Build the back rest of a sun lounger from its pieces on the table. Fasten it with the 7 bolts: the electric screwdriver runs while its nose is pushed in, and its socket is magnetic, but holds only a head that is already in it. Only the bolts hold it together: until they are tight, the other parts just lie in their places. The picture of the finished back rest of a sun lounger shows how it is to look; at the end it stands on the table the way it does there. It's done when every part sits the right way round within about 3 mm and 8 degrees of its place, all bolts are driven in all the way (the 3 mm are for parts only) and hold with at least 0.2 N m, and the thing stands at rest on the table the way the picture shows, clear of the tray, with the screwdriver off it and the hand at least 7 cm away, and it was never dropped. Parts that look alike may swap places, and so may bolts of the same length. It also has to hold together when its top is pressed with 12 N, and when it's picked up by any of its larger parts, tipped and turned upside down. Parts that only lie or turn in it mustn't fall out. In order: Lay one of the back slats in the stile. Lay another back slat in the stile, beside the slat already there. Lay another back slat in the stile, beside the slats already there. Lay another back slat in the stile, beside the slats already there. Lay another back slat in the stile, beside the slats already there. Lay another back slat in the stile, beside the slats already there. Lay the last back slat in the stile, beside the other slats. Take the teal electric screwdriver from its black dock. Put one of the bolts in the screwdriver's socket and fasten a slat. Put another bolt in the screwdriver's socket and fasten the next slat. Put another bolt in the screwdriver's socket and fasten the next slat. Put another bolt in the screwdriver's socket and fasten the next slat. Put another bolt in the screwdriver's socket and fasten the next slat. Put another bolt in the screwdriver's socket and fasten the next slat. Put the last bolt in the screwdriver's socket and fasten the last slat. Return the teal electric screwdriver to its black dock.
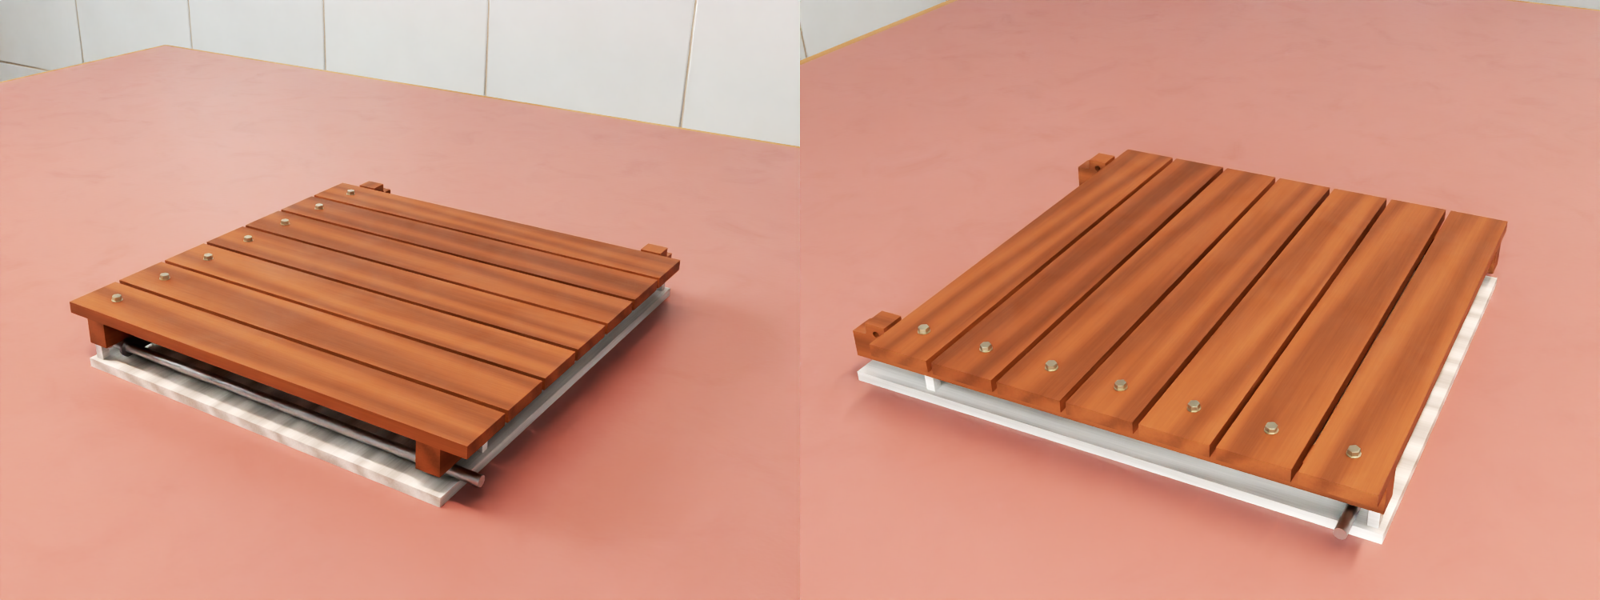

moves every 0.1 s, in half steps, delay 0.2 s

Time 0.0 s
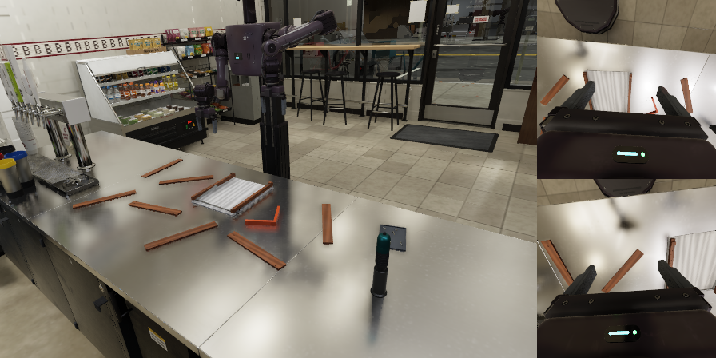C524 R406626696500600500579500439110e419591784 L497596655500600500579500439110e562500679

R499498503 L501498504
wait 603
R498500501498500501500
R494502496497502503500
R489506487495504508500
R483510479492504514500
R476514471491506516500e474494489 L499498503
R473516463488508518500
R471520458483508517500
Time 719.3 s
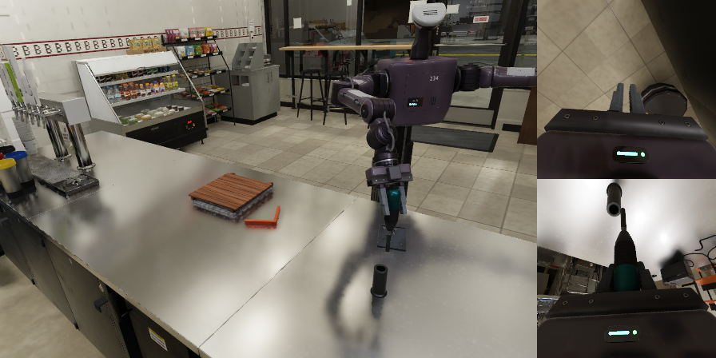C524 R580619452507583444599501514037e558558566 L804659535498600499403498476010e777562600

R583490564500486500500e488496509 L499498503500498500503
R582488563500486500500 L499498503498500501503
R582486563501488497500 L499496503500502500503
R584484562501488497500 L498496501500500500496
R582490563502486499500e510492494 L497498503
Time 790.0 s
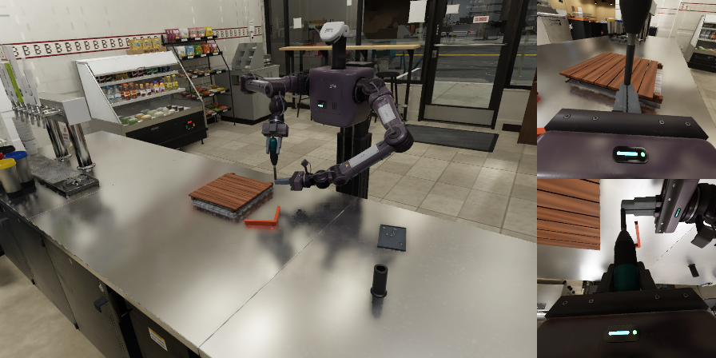C524 R493628601484582446596500471037e467567703 L494664607405513528529500596001e622610579

hold
hold
hold
hold
hold
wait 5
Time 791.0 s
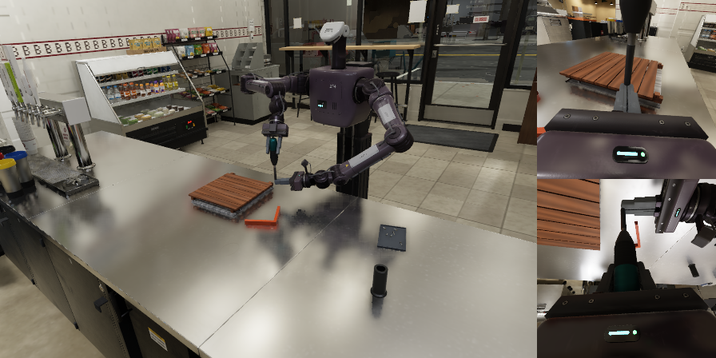C524 R493628601484582446596500471037e467567703 L494664607405513528529500596000e622610579

hold
hold
hold
hold
hold
hold
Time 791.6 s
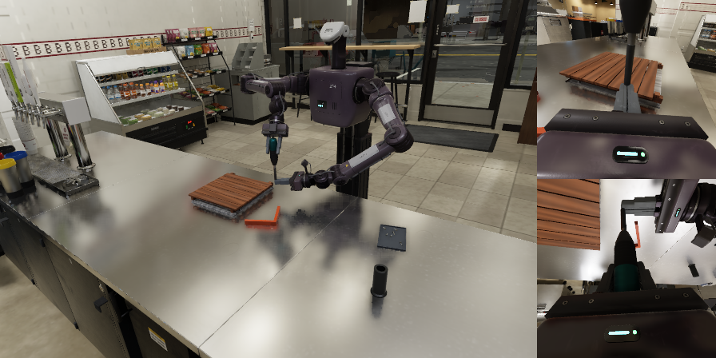C524 R493628601484582446596500471037e467567703 L494664607405513528529500596001e622610579

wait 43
L501496502500500500514
L501496502500500500508
hold
hold
hold
hold
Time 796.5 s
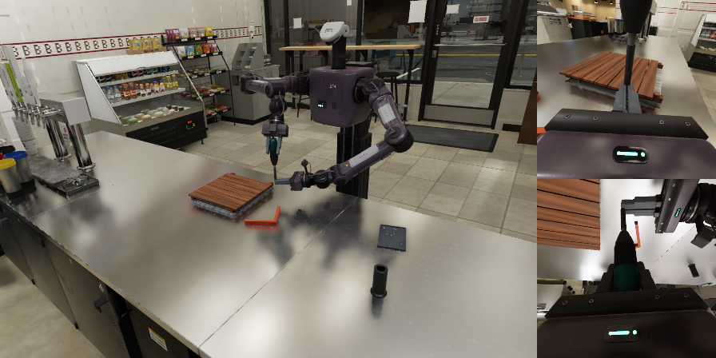C524 R493628601484582446596500471037e467567703 L494664607405513528529500596003e622609579

R501498504
R501496504 L506496500
R500492504 L514494497
R491490510 L528496489501500497500
R481490518 L542500482505498492500
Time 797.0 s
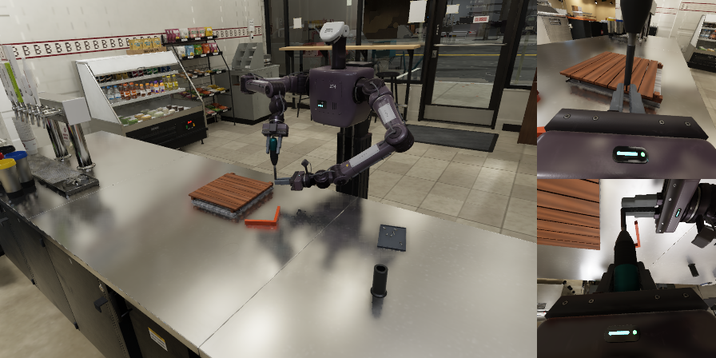C524 R493627602485582445596498471037e467567704 L496663606405513529529500596009e623609578

R468490529e491494533 L557506469508498482500
R456494541 L567508457511496474500e548452492
R443500552 L573512444517494466500
R432506558 L577514438519492460500
R429510562 L578516436518490459500
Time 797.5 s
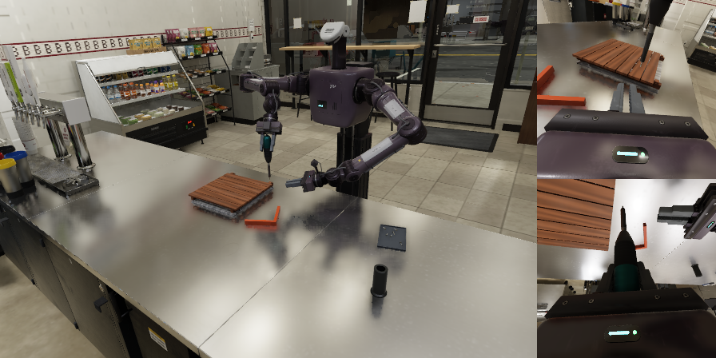C524 R483627610484582445596500471037e464567716 L511665595408529527524485596009e636598577

R429508562 L578516436518488459500
R430508563 L580514435516486459500
R430510563e507508574 L580514435515484460500
R430510563 L582514436515482460500e522472507
R429508562501502502500 L582514436514480458500
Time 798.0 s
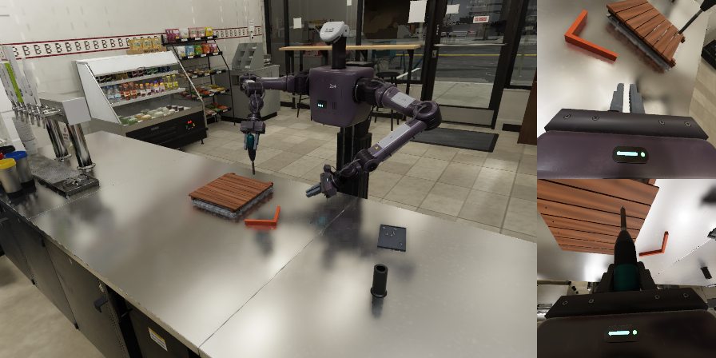C524 R461631629484582445596500471037e464571739 L535670574424561523498463593009e649587579

R429510562 L582512434512478459500
R430514563 L582516436510476460500
R431508561 L582514434508476460500
R435506559 L582512434508476460500
R443506552 L584512433506474461500
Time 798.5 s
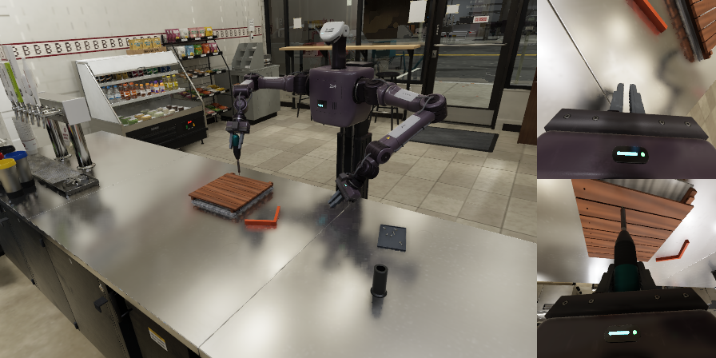C524 R444634645483582446596500471037e469573756 L556673558445582516466460585009e653581581

R452504542 L584510433505472462500
R467502530 L582510434501472463500
R478500521 L582512434499472464503
R492500512 L585510433499470464503e468498483
L584508433497470465503
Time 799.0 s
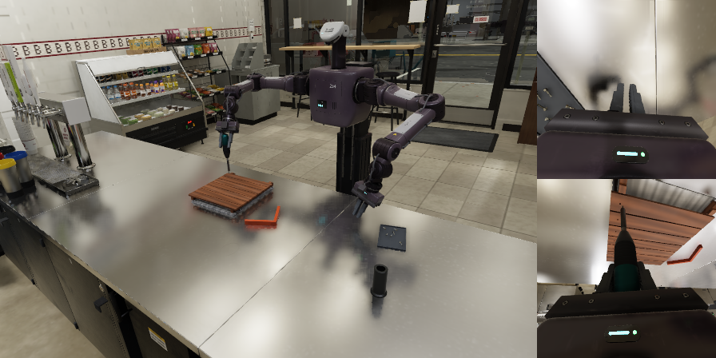C524 R432636655483582446596500471037e472574762 L579677539473596508433475570009e650581579

L573506440494474468503
L564506449494478472496
R501496502498500501500 L546504465495484481500
L530500478495490487500
L513498490
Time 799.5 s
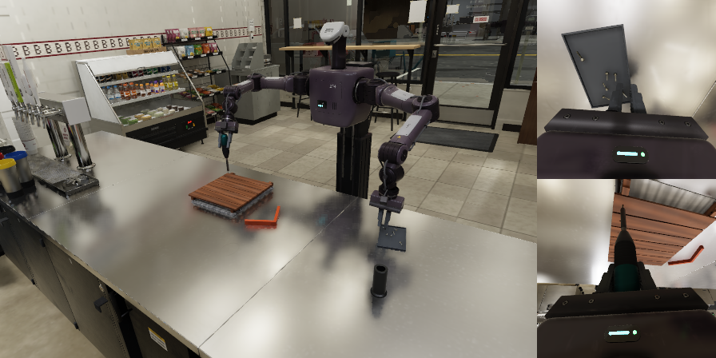C524 R431636655483582446596500471037e472574762 L597678524498600502415497552008e643581575

L504498499499498498500
hold
hold
hold
hold
hold
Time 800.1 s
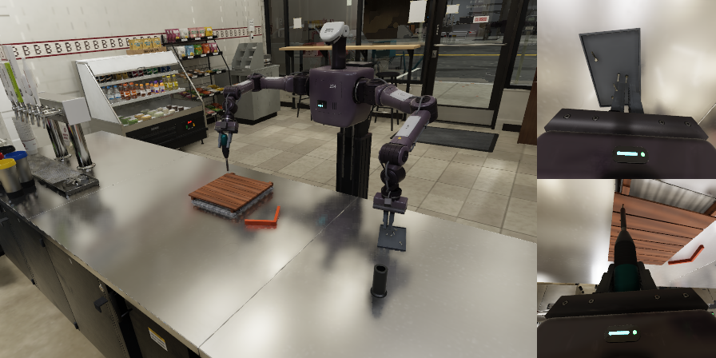C524 R431636655483582445596500470037e472574763 L599678522501600501414500550006e642581575

hold
hold
hold
hold
hold
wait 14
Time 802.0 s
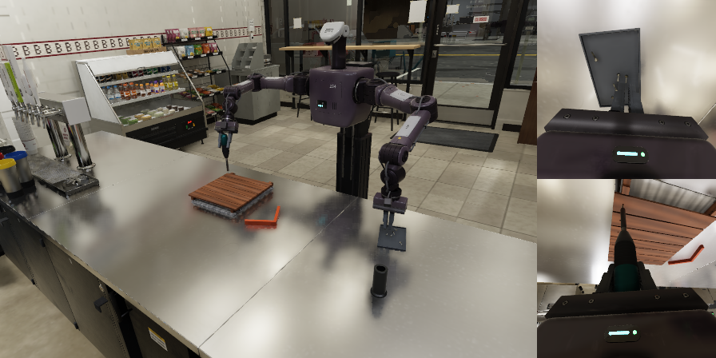C524 R431636655483582445596500470037e472574763 L599678522501600501414500550006e642581575

hold
hold
hold
hold
hold
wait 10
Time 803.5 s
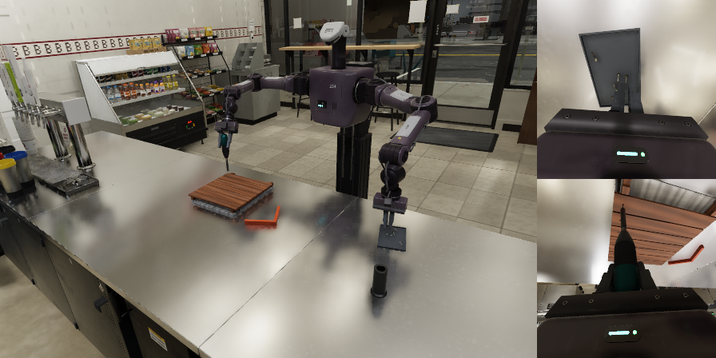C524 R431636655483582445596500470037e472574763 L599678522501600501414500550006e642581575

hold
hold
hold
hold
hold
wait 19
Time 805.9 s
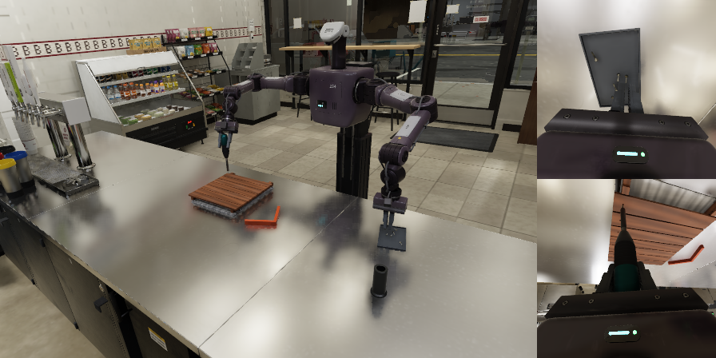C524 R431636655483582445596500470037e472574763 L599678522501600501414500550006e642581575

hold
hold
hold
hold
hold
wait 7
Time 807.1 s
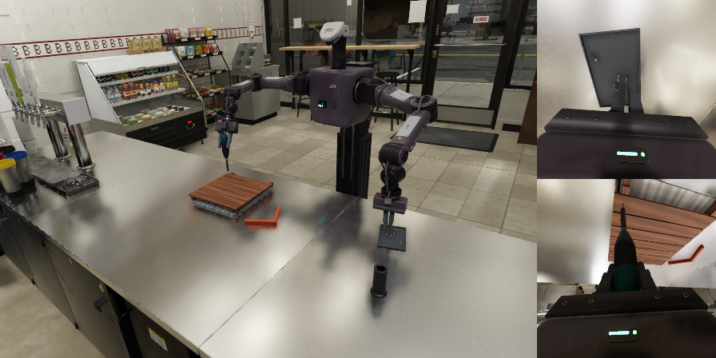C524 R431636655483582445596500470037e472574763 L599678522501600501414500550006e642581575

hold
hold
hold
hold
hold
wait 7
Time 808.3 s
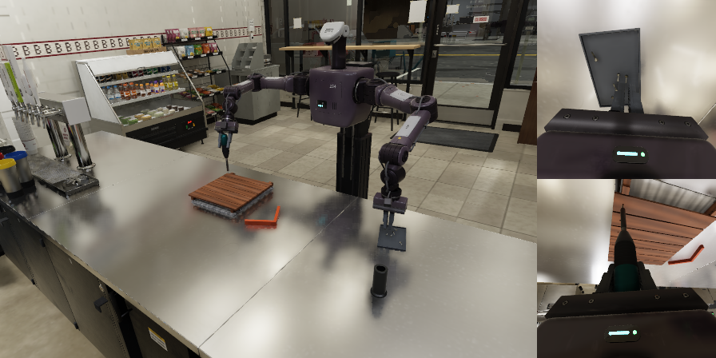C524 R431636655483582445596500470037e472574763 L599678522501600501414500550006e642581575

hold
hold
hold
hold
hold
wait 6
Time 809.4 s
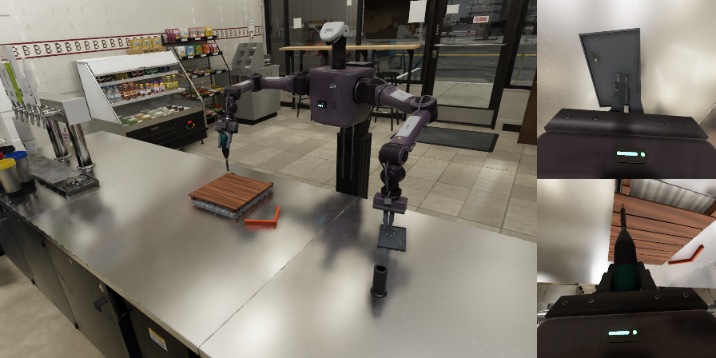C524 R431636655483582445596500470037e472574763 L599678522501600501414500550006e642581575

hold
hold
hold
hold
hold
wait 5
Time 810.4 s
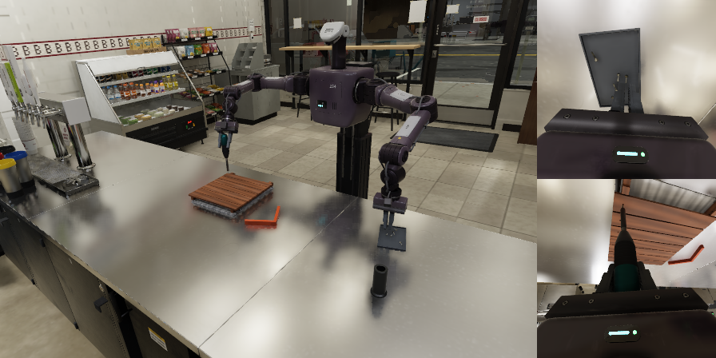C524 R431636655483582445596500470037e472574763 L599678522501600501414500550006e642581575

hold
hold
hold
hold
hold
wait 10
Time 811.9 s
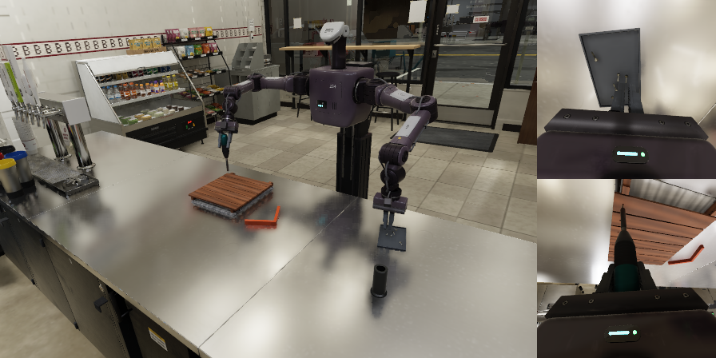C524 R431636655483582445596500470037e472574763 L599678522501600501414500550006e642581575

hold
hold
hold
hold
hold
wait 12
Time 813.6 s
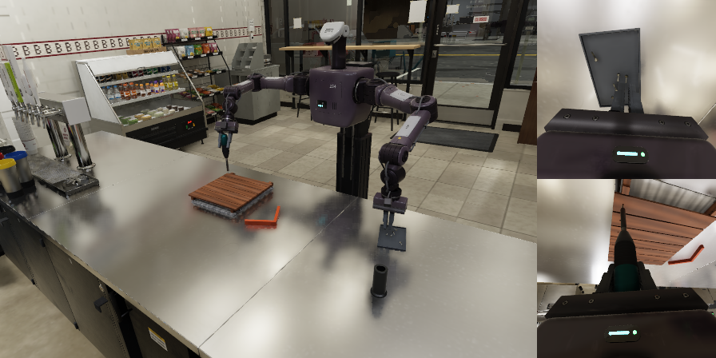C524 R431636655483582445596500470037e472574763 L599678522501600501414500550006e642581575

hold
hold
hold
hold
hold
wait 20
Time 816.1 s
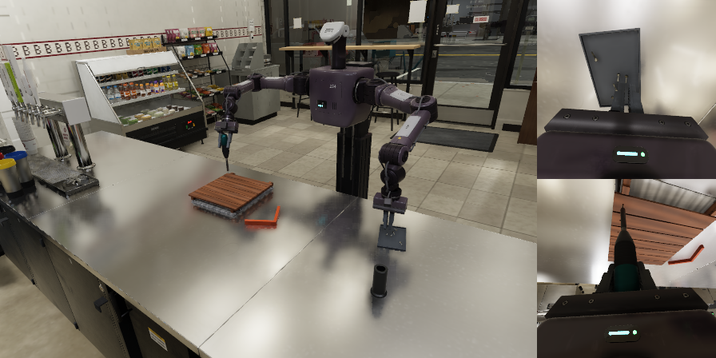C524 R431636655483582445596500470037e472574763 L599678522501600501414500550006e642581575

hold
hold
hold
hold
hold
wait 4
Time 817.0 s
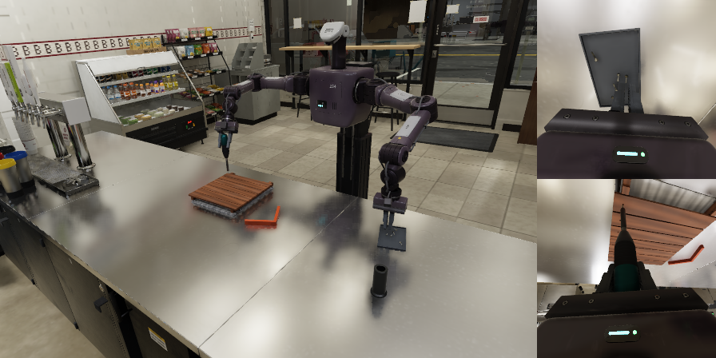C524 R431636655483582445596500470037e472574763 L599678522501600501414500550006e642581575

hold
hold
hold
hold
hold
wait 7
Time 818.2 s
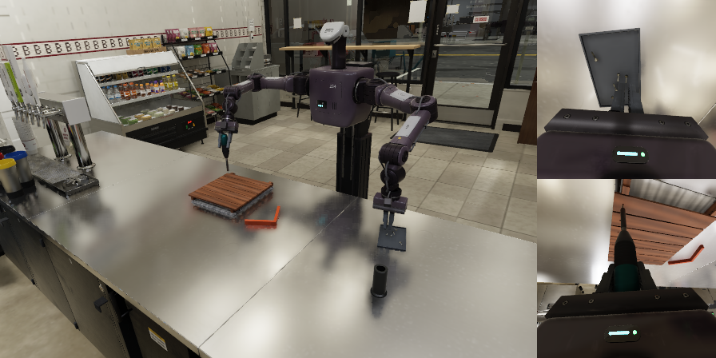C524 R431636655483582445596500470037e472574763 L599678522501600501414500550006e642581575

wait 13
R503498503 L503506501
R503502503 L503520501
R503506503 L503526503
R503506503 L501520504498500501500
R503504503 L501514502
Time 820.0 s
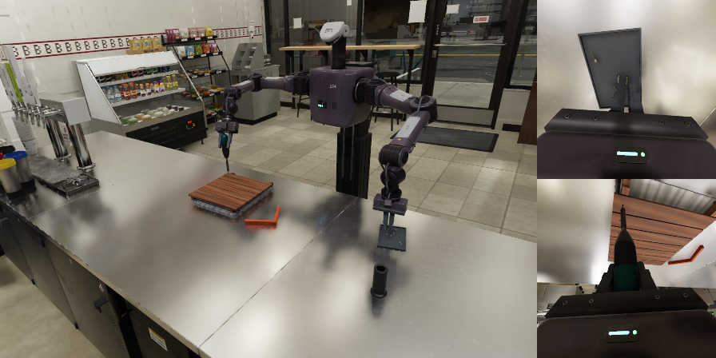C524 R432637655483582445596500470037e472575763 L599682522501600501414500550006e641582575

R503502503 L501512502
R501500502 L501508504500500500494
R500500500
hold
R499500498
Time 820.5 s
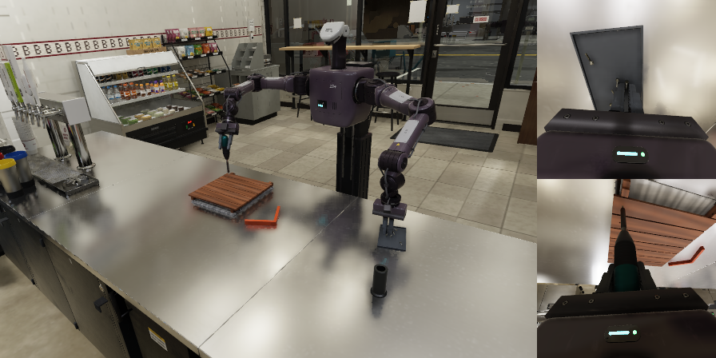C524 R432638655483582445596500470037e472575762 L599685522500600500414500550006e640583575

R499500498 L503500501
R501500497
R501500497
R501500497
hold
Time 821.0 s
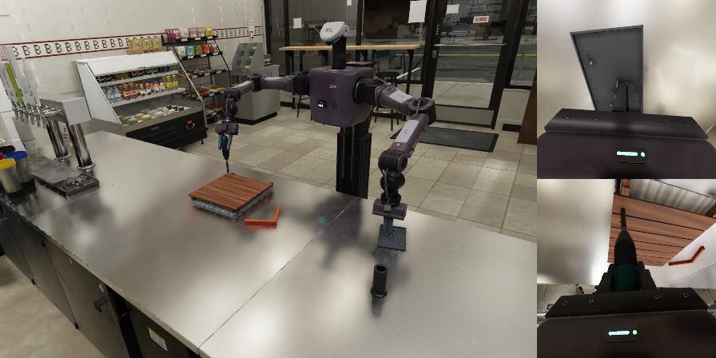C524 R431638655483582446596501470037e471575762 L599685522500600500414500550002e640583575

hold
hold
R503496501
R501498504
R502498506
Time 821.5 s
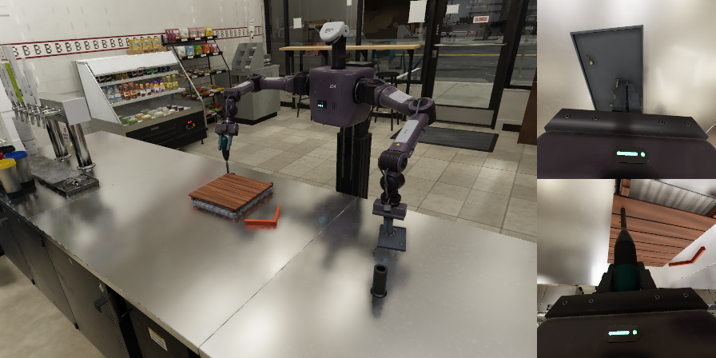C524 R431639654483582446596501470037e471575761 L599685522500600500414500550002e640583575

hold
hold
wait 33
R503498503 L501496502
R503500503 L501488502
R501502502 L497478503
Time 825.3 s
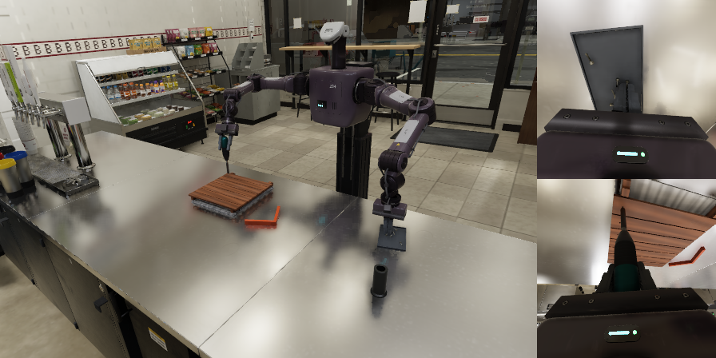C524 R431639655483582445596500470037e472575762 L599685522501600500414500550002e640583575

R501504504 L491470510501502502500
R501506504 L476468520502508506500
R501508504 L459472533501512508500
R501510502 L443480546502516510500
R501512502 L427488556503520514500
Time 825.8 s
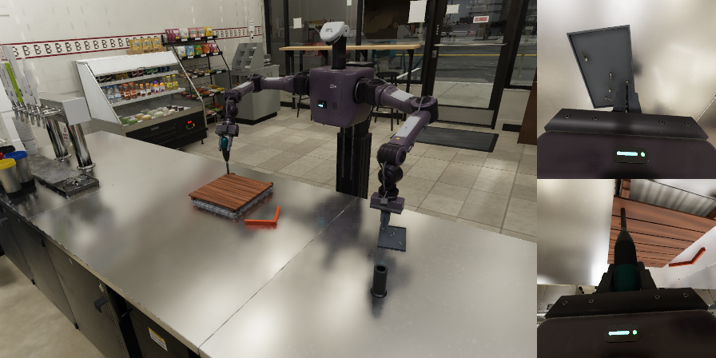C524 R432641655483582445596501470037e472576762 L594678526497600501417497555002e643581576

L417492562504522516500e492496497
L416492565502522516500
R501508504 L415492563500522517500
L416496565500522517500
L416496565500524517500
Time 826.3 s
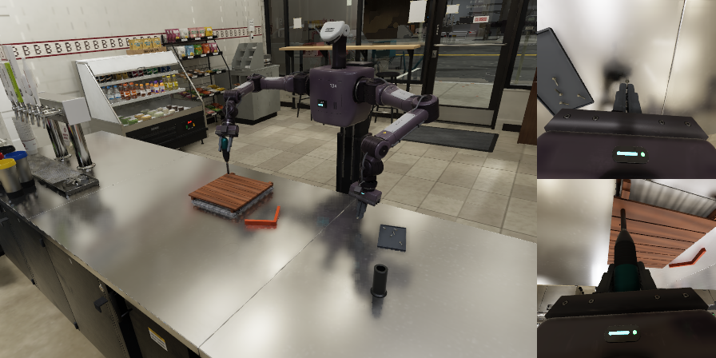C524 R431641655483582445596500470037e471575762 L572676543483599505431485571002e643581575

R501510502 L416494565500524517500
L416492565500522517500
L418494564498520518500
L417494562496522519500e469506491
L418494564496522519500
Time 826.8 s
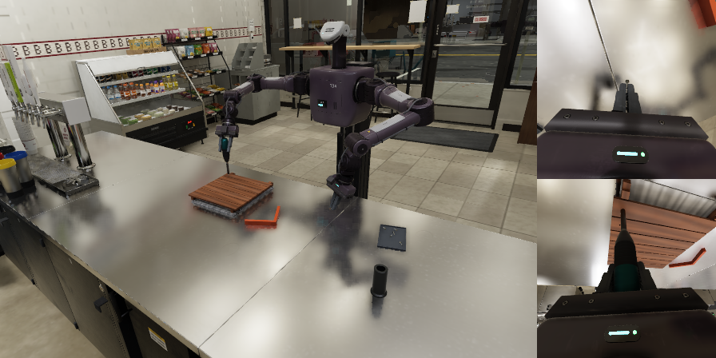C524 R431641655483582445596500470037e471575762 L548675561469595509451476584002e637584574

L416492565496522519500
R503510503 L416492565495520519500
L415494563494520517500
L415494563494520517500
R501510502 L417492562495520519500e447512497
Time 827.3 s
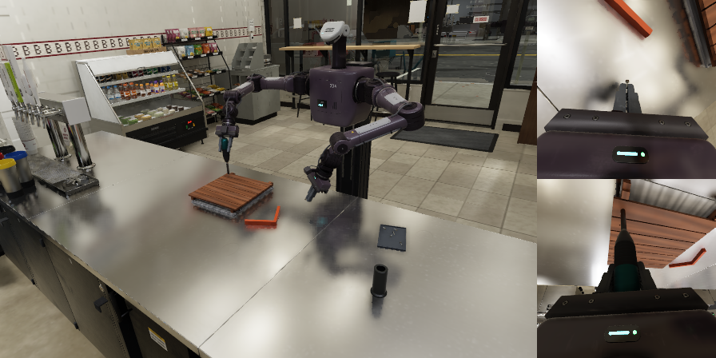C524 R432642655483582445596501470037e471575762 L525673579456589513474473593002e626587572

L419494563493520520500
L419494563493518520500
L419494563493518520500
L417492562491518521500
R501510504 L417492562490518519500
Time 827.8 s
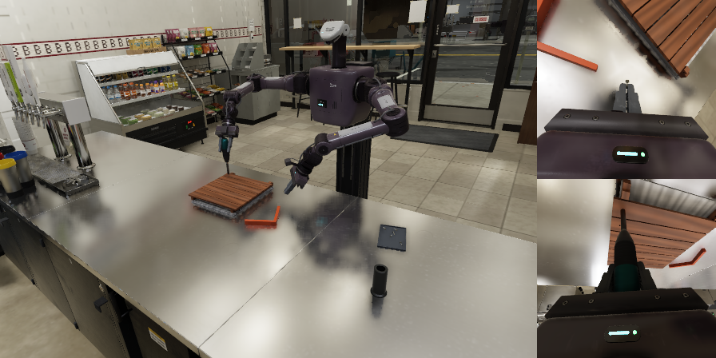C524 R431642655483582445596500471037e471575762 L501672597443581517496477597002e611592572

L419492561490518519500
R501510502 L419492561489516521500e433516515
L419494563489516521500
L419492561488516520500
L424494557488514520500
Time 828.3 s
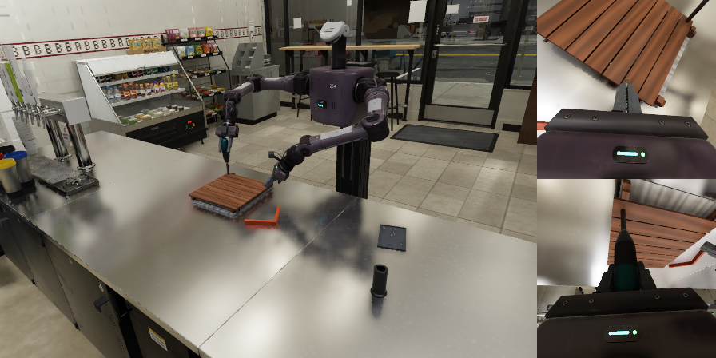C524 R431642655483582445596500471037e471576762 L478670614432571520517488598002e593597577

L432498552490512519500
L449504539492510514500
L465510526495506508500
L482514514496504506500
L496514506
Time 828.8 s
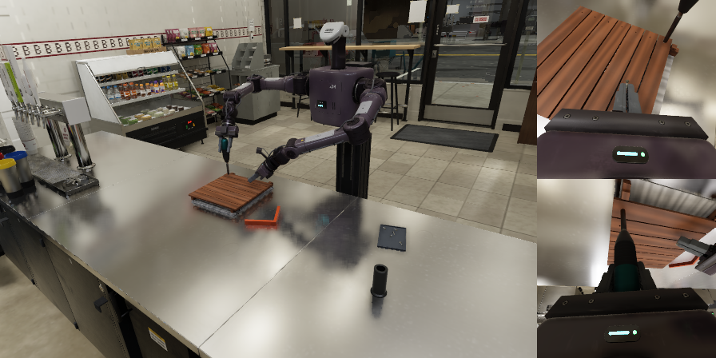C524 R431642655483582445596499471037e471576762 L461671627425563523528499596002e579602584

L501510502
L502508499
L502506499
hold
hold
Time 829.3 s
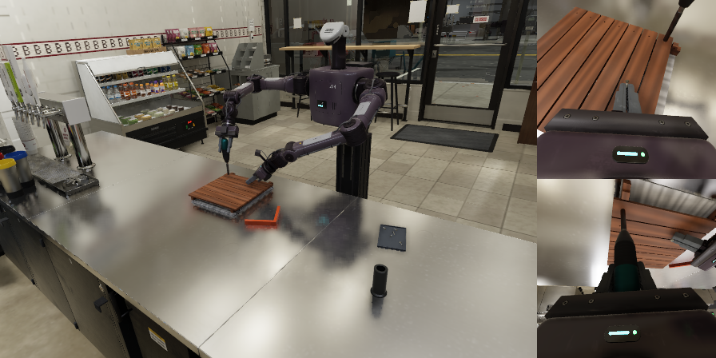C524 R431642655483582445596500471037e471576762 L460674628425562523529500596002e578603586

hold
hold
hold
hold
hold
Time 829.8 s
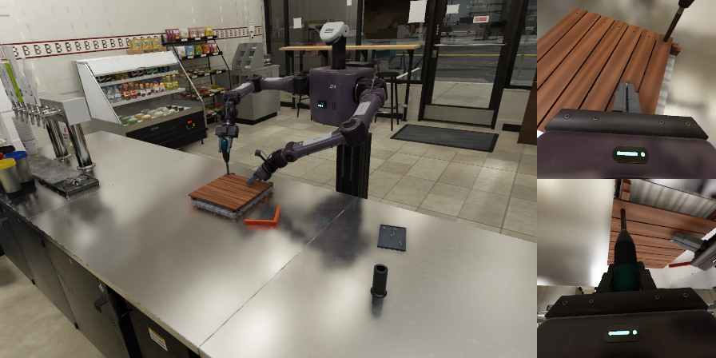C524 R431642655483582445596500471037e471576762 L460674628424562523529500596002e578603586

hold
hold
hold
hold
hold
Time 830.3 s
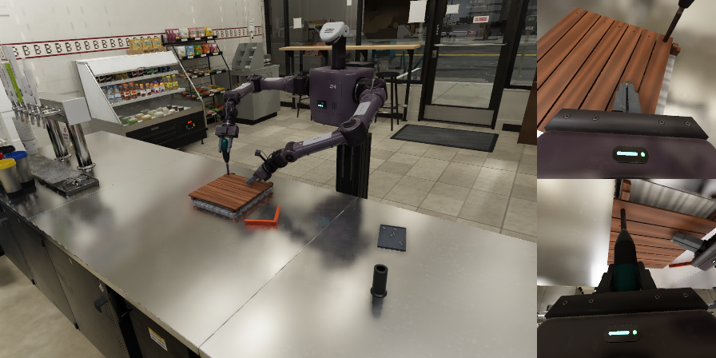C524 R431642655483582445596500471037e471576762 L460674628425562523529500596002e578603586

hold
hold
hold
hold
hold
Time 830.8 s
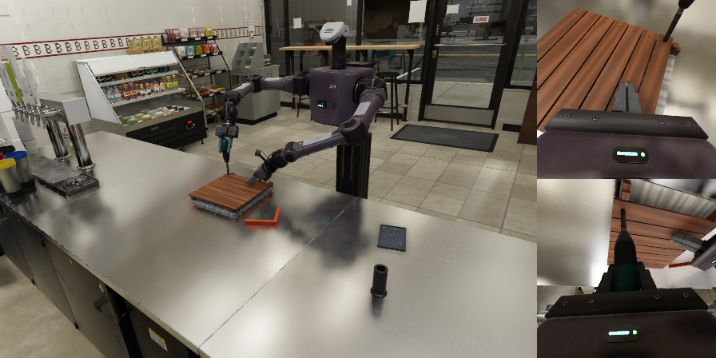C524 R431642655484582445596500471037e471576762 L460674628425562523529500596002e578603586

hold
hold
hold
hold
hold
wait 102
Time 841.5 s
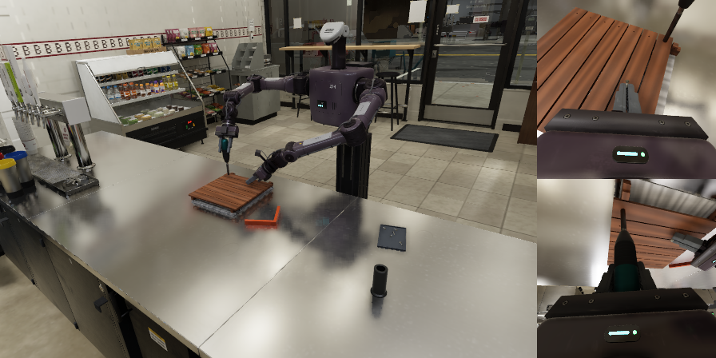C524 R431642655483582445596500471037e471576762 L460674628425562523529500596002e578603586

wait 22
R503504501
R503500501
R503492501e499492496
R501484502500500500500
R501466504
R503444503 L506504500
R511438496
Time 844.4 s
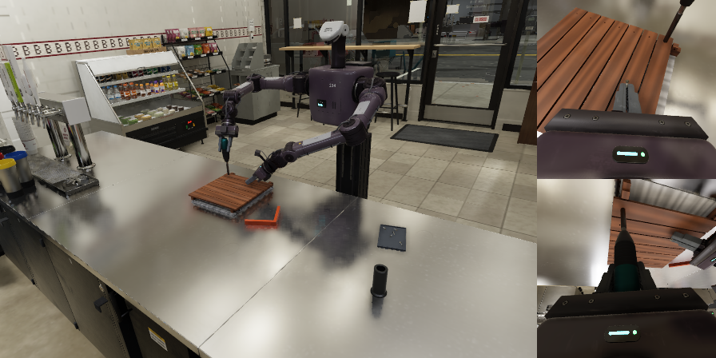C524 R431637655483582445596500471037e472575762 L459674628424561523529500596002e578603586

R516440487
R530448473 L506498500
R545460461 L506492498
R560474451e484486463 L509480496501500502500
R571484440 L514470492502500506500e516494485
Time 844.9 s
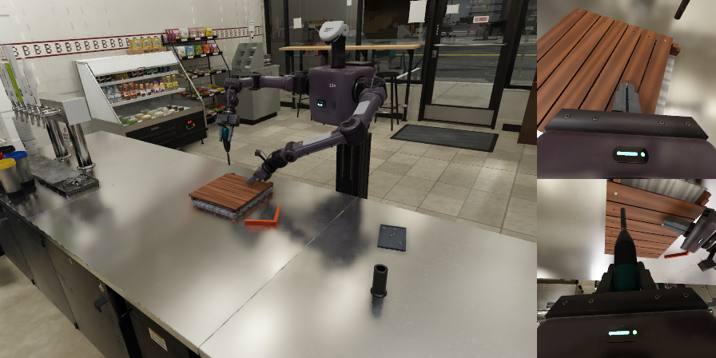C524 R437625650483582445596500470037e470572759 L460673628425562523529500596002e579602586

R576490436e480490443 L528470485502500512500
R579494437 L544472474505500519500e562508472
R580488435e484482431 L560476462508500527500
R581496439 L578490457510500532500
R578490436 L582490451510500537500
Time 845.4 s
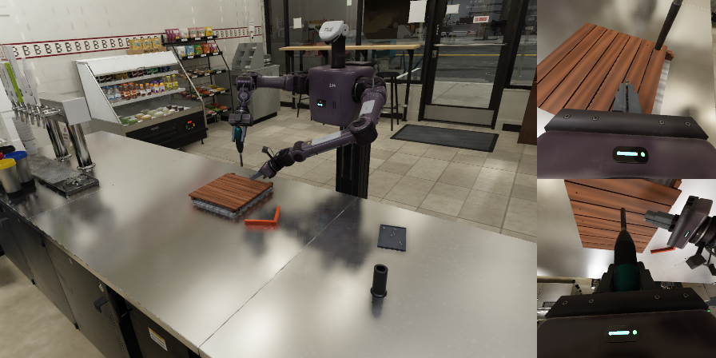C524 R457623632483582445596500470037e465569744 L469666622417550525529500596002e593602579

R579496437 L584494452510500537500
R578494436e500486410 L577494455509500535500
R576494436 L567496461507500529500
R573494440 L549498470506502521500
R571496445 L533496481504502516500
